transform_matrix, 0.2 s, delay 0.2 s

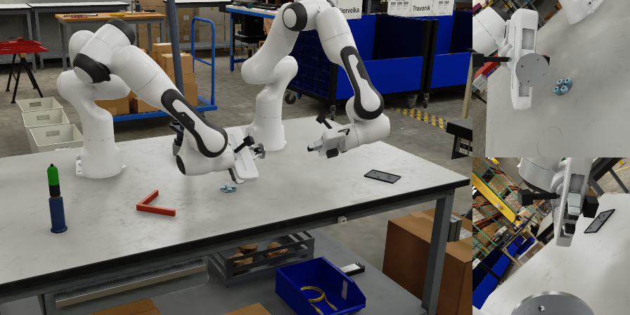R 451 91 137, -1 100 1, 73 1 -68, 7. L 499 282 141, -29 -93 -24, -71 38 -59, 19. Camera 1992 -767 749, -84 42 -34, 45 89 1
right matrix: 0.684 0.730 -0.006 0.451 -0.004 0.011 1.000 0.091 0.730 -0.684 0.010 0.137; gripper: 0.007
left matrix: -0.640 -0.711 -0.293 0.499 0.005 0.377 -0.926 0.282 0.769 -0.594 -0.237 0.141; gripper: 0.019

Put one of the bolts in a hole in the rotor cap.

right matrix: 0.660 0.752 -0.009 0.444 0.223 -0.183 0.958 0.074 0.718 -0.634 -0.288 0.127; gripper: 0.000
left matrix: -0.649 -0.714 -0.264 0.518 -0.242 0.523 -0.817 0.344 0.721 -0.466 -0.512 0.131; gripper: 0.008
